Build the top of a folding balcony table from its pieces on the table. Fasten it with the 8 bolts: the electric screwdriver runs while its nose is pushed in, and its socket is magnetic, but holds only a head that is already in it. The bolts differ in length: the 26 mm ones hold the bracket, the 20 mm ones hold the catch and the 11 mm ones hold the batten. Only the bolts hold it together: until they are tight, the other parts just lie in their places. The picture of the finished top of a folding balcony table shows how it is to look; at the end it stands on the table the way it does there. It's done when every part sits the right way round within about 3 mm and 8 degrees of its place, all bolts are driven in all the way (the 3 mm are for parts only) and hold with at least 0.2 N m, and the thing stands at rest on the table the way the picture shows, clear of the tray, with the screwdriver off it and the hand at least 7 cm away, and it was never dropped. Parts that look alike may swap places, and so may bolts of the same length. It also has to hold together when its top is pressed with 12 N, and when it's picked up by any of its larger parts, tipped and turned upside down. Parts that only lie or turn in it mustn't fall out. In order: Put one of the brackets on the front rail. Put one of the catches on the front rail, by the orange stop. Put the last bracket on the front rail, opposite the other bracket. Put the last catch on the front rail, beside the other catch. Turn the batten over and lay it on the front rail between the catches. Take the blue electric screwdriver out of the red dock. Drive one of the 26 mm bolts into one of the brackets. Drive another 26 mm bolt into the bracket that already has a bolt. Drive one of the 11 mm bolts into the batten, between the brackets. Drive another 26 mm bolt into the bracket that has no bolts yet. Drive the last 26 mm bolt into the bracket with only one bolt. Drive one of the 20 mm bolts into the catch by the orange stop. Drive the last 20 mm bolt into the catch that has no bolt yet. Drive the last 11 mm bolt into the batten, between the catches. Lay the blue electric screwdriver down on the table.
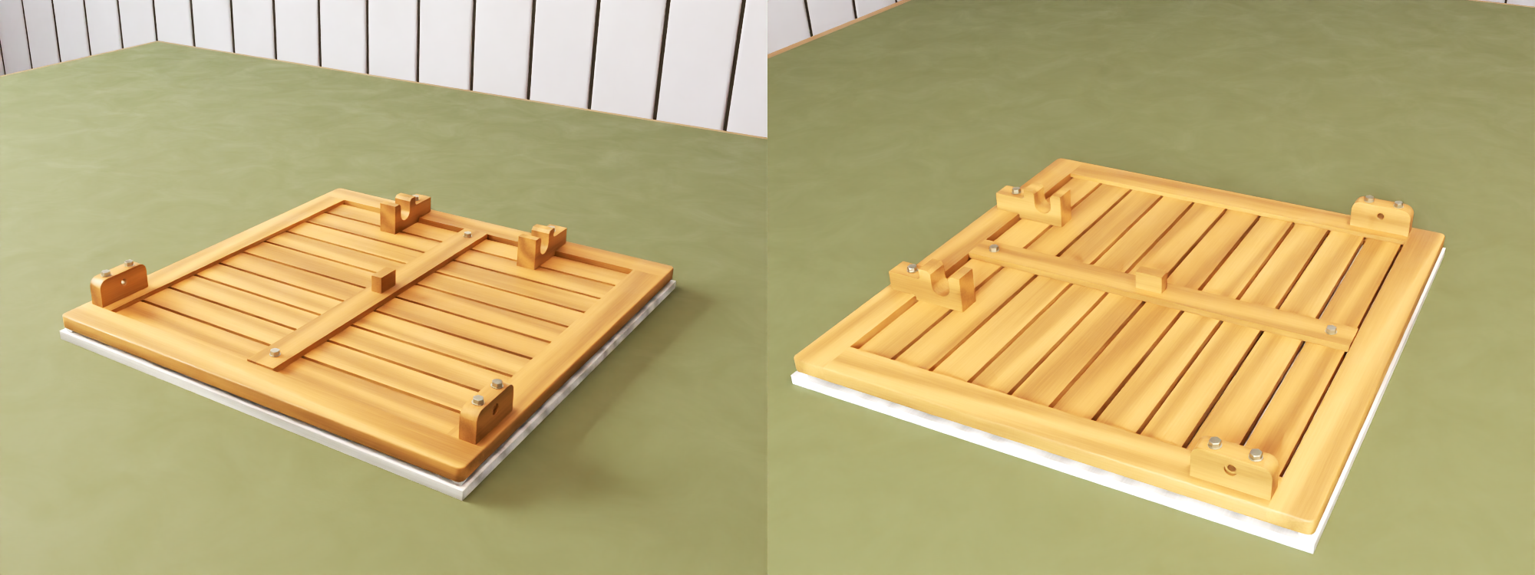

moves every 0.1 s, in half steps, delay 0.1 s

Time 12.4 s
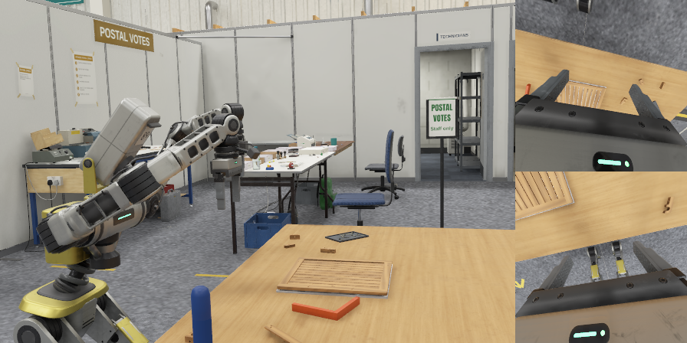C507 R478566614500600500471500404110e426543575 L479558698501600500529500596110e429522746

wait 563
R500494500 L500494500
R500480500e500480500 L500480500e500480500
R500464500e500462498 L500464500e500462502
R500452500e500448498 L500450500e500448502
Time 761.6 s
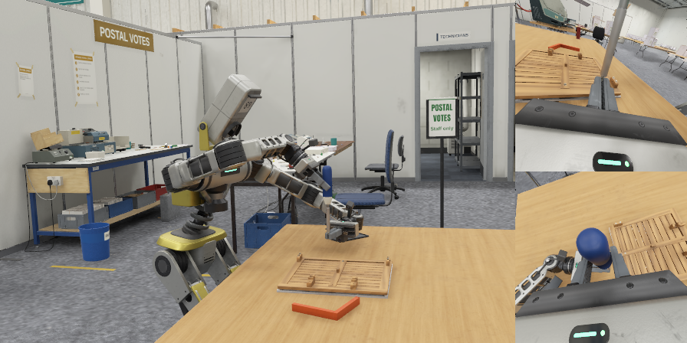C507 R558570706569569476467500406033e478535661 L556613705443504418418500557002e554595813

R500508500
R500510500
R498512500
R498512500
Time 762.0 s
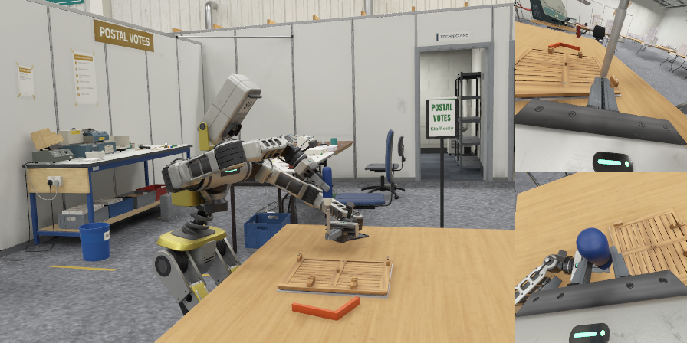C507 R558572705569568476467500406033e478536661 L556613705444505418417500556003e554594813

R500510500
R500510500
hold
hold
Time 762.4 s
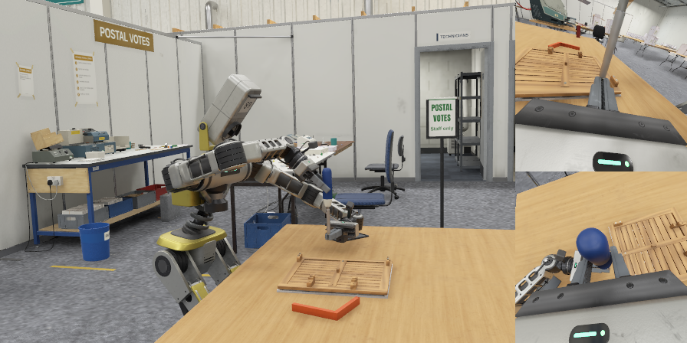C507 R558572705569568475467499406033e478536661 L556613706444505418418500557002e554594813

R500504500
R500502500
R500500500
R500500500 L500498500
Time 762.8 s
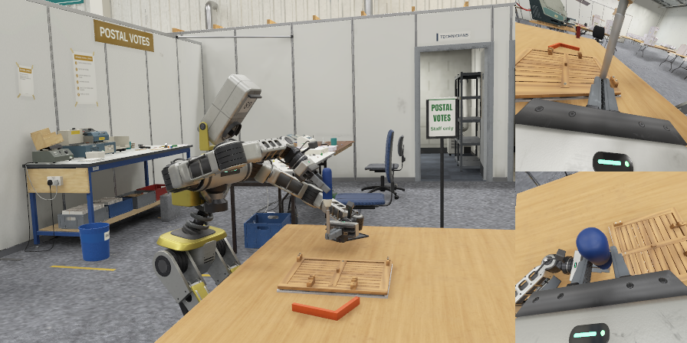C507 R558572705569568476467499406033e478536661 L556613705443505418418500557002e554594813

R500500502 L500498500
L500498500500500500500
hold
hold
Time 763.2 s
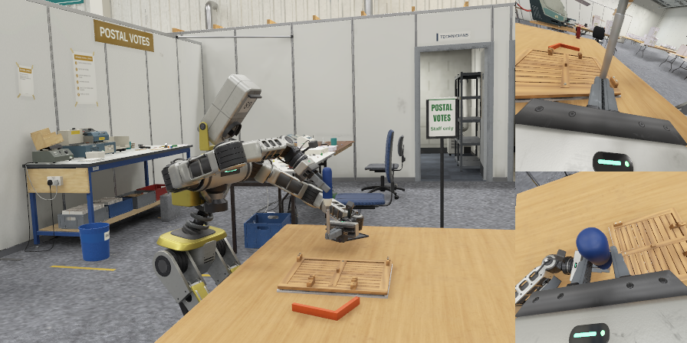C507 R558572705569568475467499406033e478536661 L556613705443505418418500557002e554594813

hold
hold
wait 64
L500498500498500500514
L500498500498500500510
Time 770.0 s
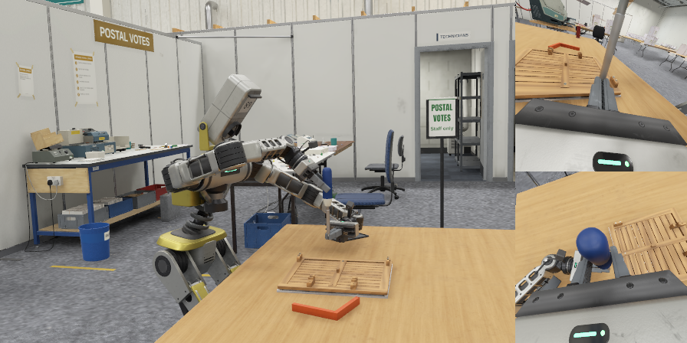C507 R558572705569568475467499406033e478536661 L556613705443505418418500557002e554594813

R502498500
hold
hold
R500494500 L502504502
L503502505
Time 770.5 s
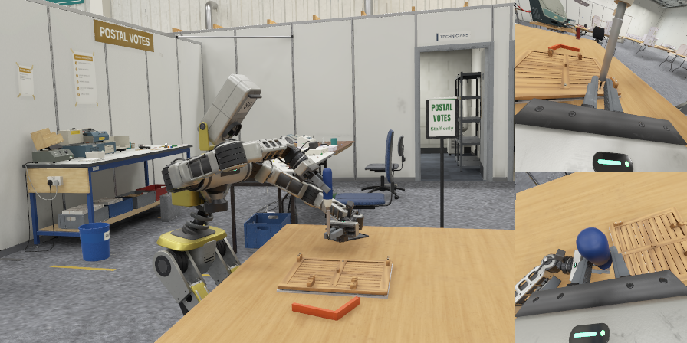C507 R559572705569569476467499406033e478536661 L556612705443504418418501557012e554595813

R500490498 L506500511
R500486498 L509498516502500500497
R497480493500502500500 L512498523504498501500
R495480485500504500500 L515498529506496501500
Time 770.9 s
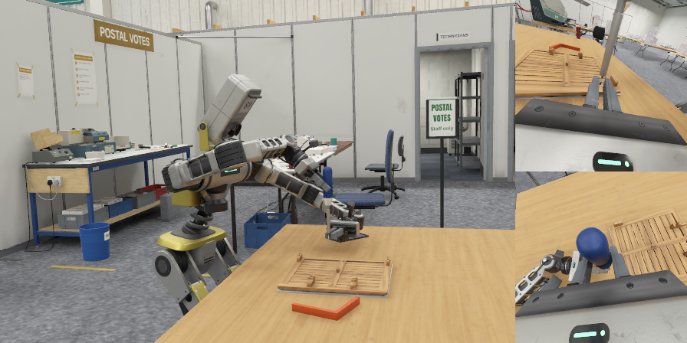C507 R559570705568569476467500406033e478535661 L558613708444505418417500556008e554594816

R490480466498510500500 L516500534510492502500
R484486444498518500500 L515498536517486505500
R478490424500526498500 L515500538523482507500
R471492409500532498500 L517502540527478507503
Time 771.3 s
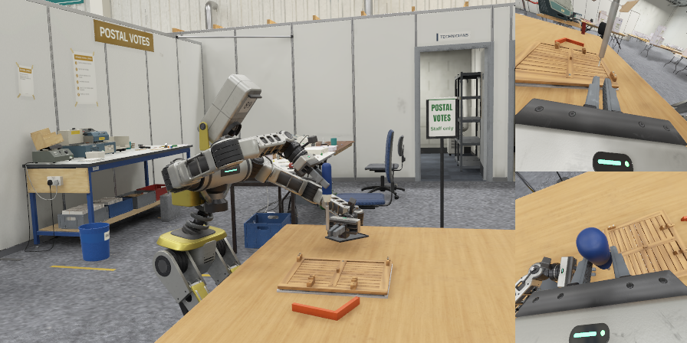C507 R557567698566569470460499408033e475534659 L561612714449510415414494551008e554591822

R468494404500534500500 L517504540529476508503
R468496404500534500500 L516504542529476508497
R468502402500534500500 L516504544529478508497
R469506400500534500500 L514502543529476508500
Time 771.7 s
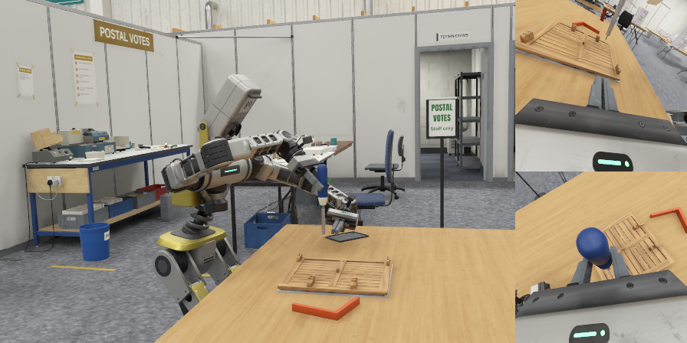C507 R551566679558569456440500420033e467534653 L564613723463526411408480533002e554582835

R469508398500536500500 L512504543529476508500
R467508400500536500500 L512504543529476508500
R468512402500534500500 L514506545529476508500
R468514402500534500500 L513506547529476508500
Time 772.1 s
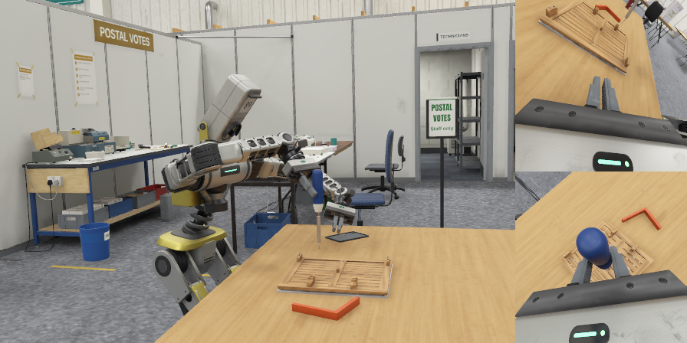C507 R543569654543569441419500441033e458536647 L567614733478545414405470508006e551570846

R468514402500534500500 L513508547529476510500
R468516404500534500500 L513508547529476510500
R470518415500530500500 L513508547529478508500
R473522428500524500500 L515508548529476508500
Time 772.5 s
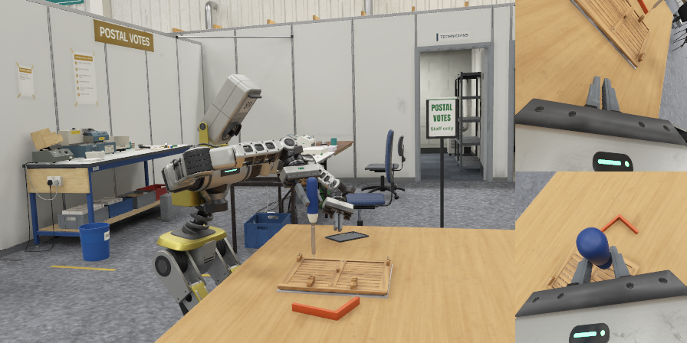C507 R537572636529569434408500460033e455539645 L570615742488560421407465487006e549565850

R479522449500516500500 L513508549531476510500
R488524469500510500500 L510510551531476510500
R494520487 L511510549529476508500
R499512496498502500500 L513508549529476508500
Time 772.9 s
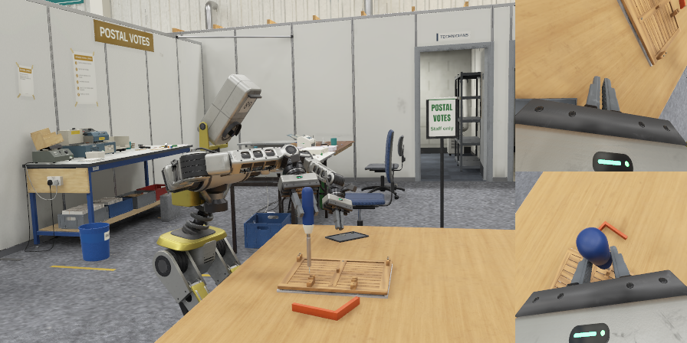C507 R533577624520569431404500473033e452542643 L573617752497576435414465464006e546561853

R500504500 L513508549529476508500
R502500502500500500500 L513510549529476508500
L513510549531476508500
L513508549531476508500
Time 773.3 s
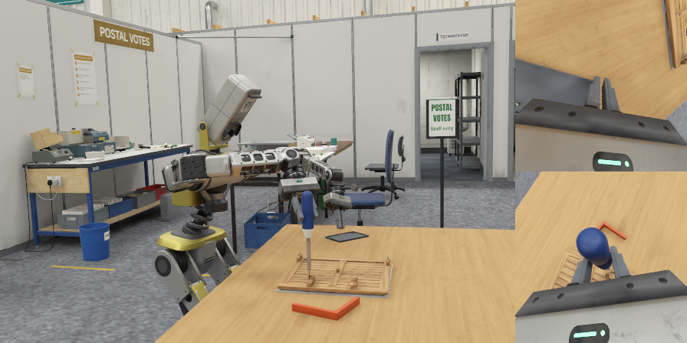C507 R533579624519569430404500474033e453542643 L576619764503589455425472440006e545560855

L511508549529476510500
L509508549529476510500
L508508551529476508500e508490491
L508510553529476508500
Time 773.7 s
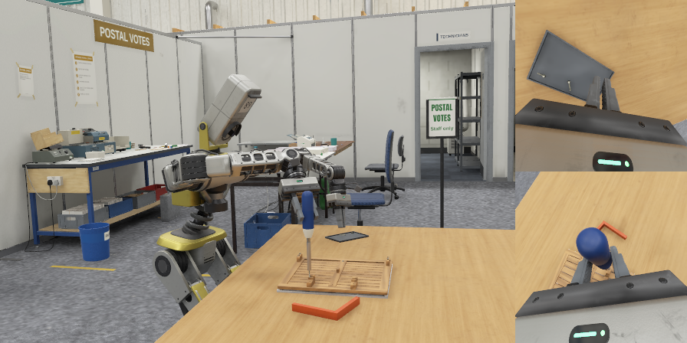C507 R533579624519569430404500474033e453542643 L578621774504596473438481424006e546559854

L507514550529478508500
L506518544527480507500
L503518535521484506500
L501522525514490503500
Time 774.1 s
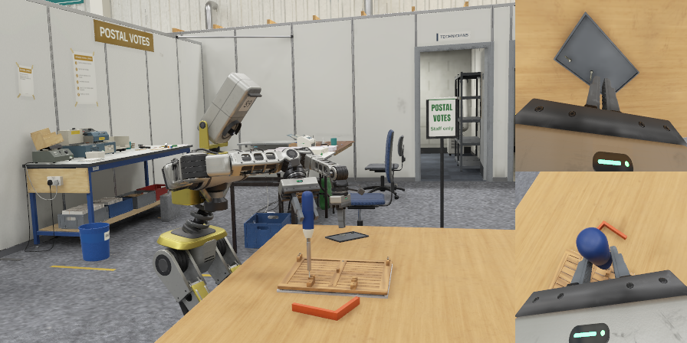C507 R533579624519569430404500474033e453542643 L580624785501600495454496412006e548559851

L501522515508494502500
L501516504
L502510500
hold
